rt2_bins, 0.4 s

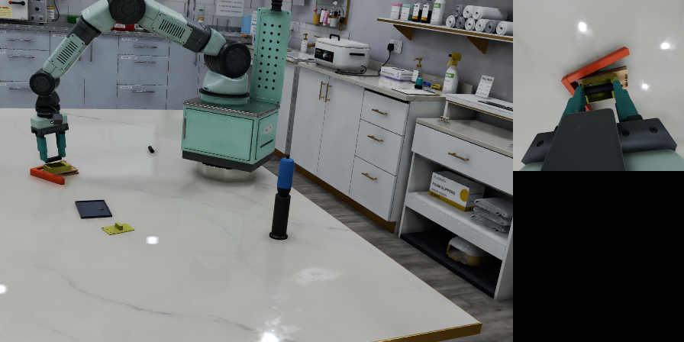R 341 -428 60, -9 5 -99, -92 39 10, 48. Camera 1778 732 598, -90 -32 -29, -36 93 10

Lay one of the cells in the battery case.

0 129 128 123 128 128 128 133
